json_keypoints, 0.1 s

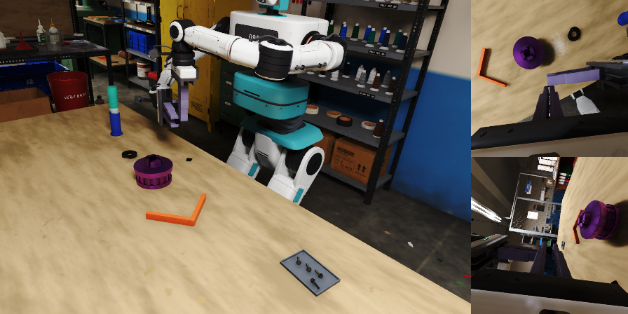R 449 -31 927, 34 94 0, 0 0 -100, 16. L 427 -12 942, 0 0 -100, -35 -94 0, 4. Base. Camera 1010 854 1337, -61 -64 -46, -74 67 6
{"right": {"points": [408.2, -144.0, 927.5, 449.2, -31.2, 945.4, 449.1, -31.2, 909.4]}, "left": {"points": [426.6, -11.3, 1062.4, 422.5, -23.0, 942.4, 430.7, -0.9, 942.3]}, "base": [0.0, 0.0, 0.000]}

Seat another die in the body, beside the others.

{"right": {"points": [407.7, -145.3, 927.5, 448.7, -32.5, 952.9, 448.6, -32.6, 901.9]}, "left": {"points": [427.1, -11.2, 1062.4, 423.8, -20.9, 942.4, 430.7, -2.0, 942.4]}, "base": [0.1, 0.1, 0.000]}
